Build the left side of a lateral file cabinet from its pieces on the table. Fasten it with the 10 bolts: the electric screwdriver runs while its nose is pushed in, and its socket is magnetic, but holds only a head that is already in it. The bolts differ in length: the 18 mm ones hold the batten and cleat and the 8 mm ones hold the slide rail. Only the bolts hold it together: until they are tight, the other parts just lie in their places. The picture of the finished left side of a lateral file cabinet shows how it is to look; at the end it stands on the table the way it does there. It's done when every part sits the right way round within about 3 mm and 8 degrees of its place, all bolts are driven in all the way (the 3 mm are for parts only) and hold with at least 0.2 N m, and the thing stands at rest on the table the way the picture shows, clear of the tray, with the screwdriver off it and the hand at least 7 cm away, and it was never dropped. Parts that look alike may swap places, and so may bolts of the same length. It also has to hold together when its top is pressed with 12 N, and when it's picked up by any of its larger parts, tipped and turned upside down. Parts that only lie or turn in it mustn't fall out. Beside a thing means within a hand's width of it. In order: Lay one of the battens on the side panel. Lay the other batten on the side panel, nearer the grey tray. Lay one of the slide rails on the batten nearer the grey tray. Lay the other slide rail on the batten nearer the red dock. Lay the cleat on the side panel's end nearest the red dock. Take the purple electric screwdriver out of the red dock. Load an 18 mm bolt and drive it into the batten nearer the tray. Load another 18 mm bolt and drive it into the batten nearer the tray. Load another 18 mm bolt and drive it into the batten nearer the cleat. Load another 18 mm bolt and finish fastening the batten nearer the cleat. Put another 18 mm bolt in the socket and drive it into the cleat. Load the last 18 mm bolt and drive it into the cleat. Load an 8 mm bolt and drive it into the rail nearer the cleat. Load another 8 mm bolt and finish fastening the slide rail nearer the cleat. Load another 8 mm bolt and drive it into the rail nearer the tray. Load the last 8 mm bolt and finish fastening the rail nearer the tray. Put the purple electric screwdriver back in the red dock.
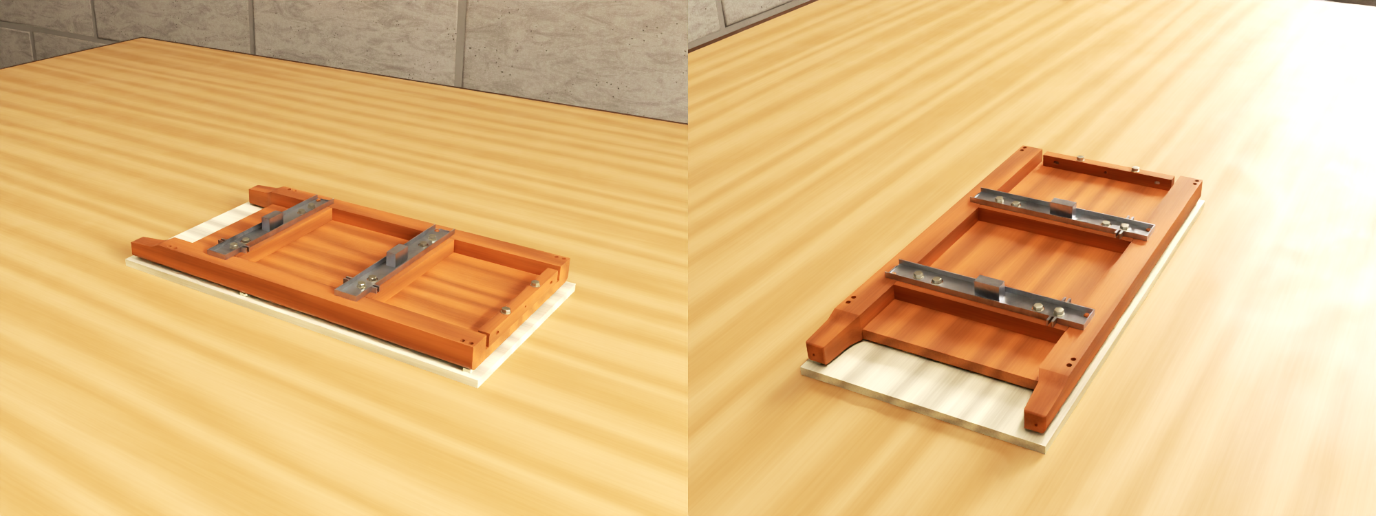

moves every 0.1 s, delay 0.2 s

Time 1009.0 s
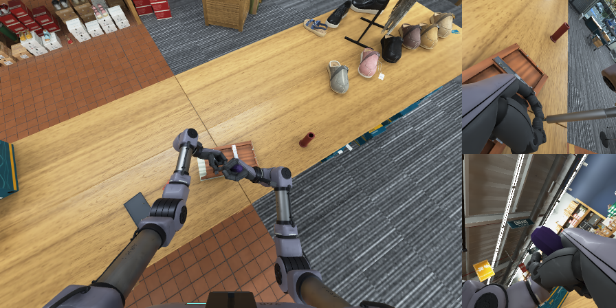C569 R492646284417482447460452578000t535564602i521539566m505538566r489534562l474531559e549653213 L492695306550534420437451440000t515458608i521450609m505456566r488458559l473461553e454639254 E500569

Ri498506493m503509491r502508492l501509488 Lm500500505
Ri498506493m503509491r502508492l501509488
Ri498507493m503509491r502508492l501509488 Ll500500501
Ri498507493m503509492r502508492l501509488
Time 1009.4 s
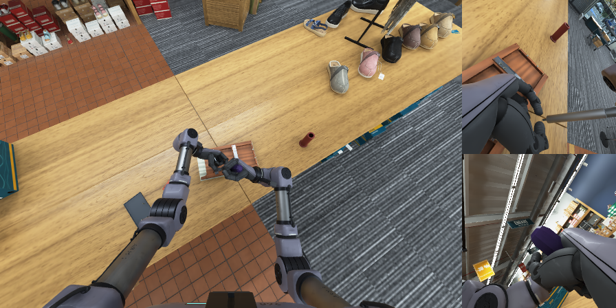C569 R492646284417482447460452578000t535564602i521539566m505538566r489534562l474531559e549653213 L492695306550534420437451440002t516466609i522441610m505457573r489460566l473462559e454639254 E500569

R503502501499500498500i498507493m503509492r502508492l501509488
R508505502497501496500i498506493m503509492r502508492l501509488
R510510511495501493500i498506493m503509491r502508492l501509488
R509516523492501490500i498507493m503509491r502508492l501509488
R506519533490502488500i498507493m503509491r502508492l501509488 L500501502500500503500
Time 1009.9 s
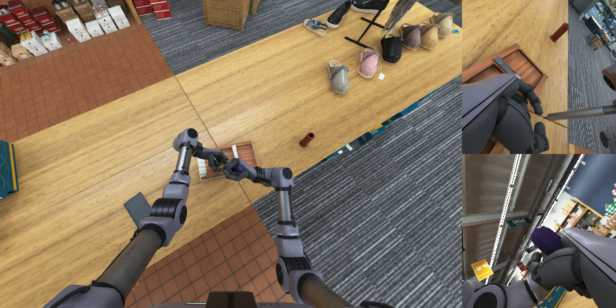C569 R494648285417482448459455580000t535564602i521539566m505538566r489534562l474531559e551653212 L492695306550534420438451440003t515467609i522440610m505456574r489460566l473462559e454639254 E500569

R504520536489502487500i498507493m503509492r502508492l501509488 L500503504500500507500
R503521535489502488500i498506493m503509492r502508492l501509488 L500504506500500511500
R502522532491502489500i498506493m503509492r502508492l501509488 L499505508500500513500
R501520524494501492500i498507493m503509492r502508492l501509488 L499505508500500512500
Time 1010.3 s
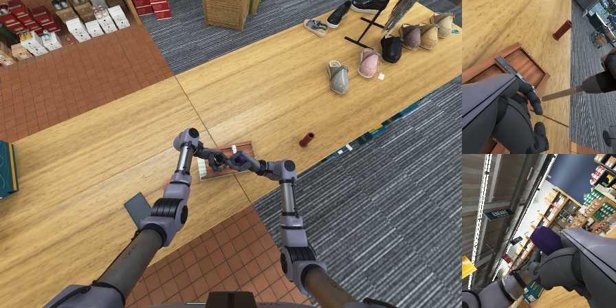C569 R497656298413489451455474586000t535564602i521539566m505538566r489534562l474531559e555653221 L492696306549536420440447440003t515467609i522440610m505456574r489460566l473462559e455639254 E500569

R500516514497501495500i498507493m503509491r502508492l501509488 L500503506501501509500
R500510506i498507493m503509491r502508492l501509488 L500502502501501506500
R500505501i498506493m503509491r502508492l501509488 L500501499500500503500
Ri498506493m503509492r502508491l501509488
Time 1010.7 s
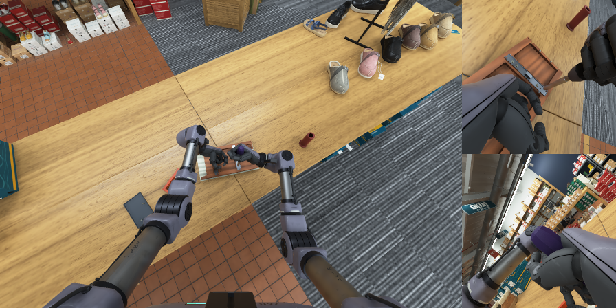C569 R497665308412493454454488588000t535564602i521539566m505538566r489534562l474531559e555650231 L491698309542544420450438440003t515467609i522440610m505456574r489460566l473462559e459636257 E500569

Ri498507493m503509492r502508491l501509488
Ri498507493m503509492r502508492l501509488
Ri498507493m503509492r502508492l501509488
Ri498506493m503509491r502508492l501509488
Ri498506493m503509491r502508492l501509488
